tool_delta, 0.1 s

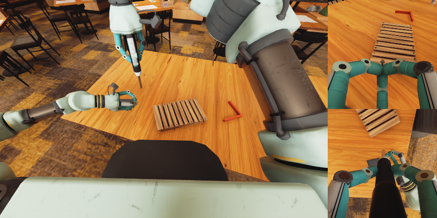R -106 216 380, 1 100 0, -68 1 -73, 22, tips 0 -17 146, 21 13 146, -14 8 146. L -141 441 364, 84 42 34, 53 -48 -70, 0, tips 0 8 132, 7 -4 132, -7 -4 132. Base. Camera 607, 0 81 59, 100 0 0

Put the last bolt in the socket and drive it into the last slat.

R500500500500500500485t502517492i472484481m523492486 L521515508478522505500t500498499i497502497m504502497 B500500500
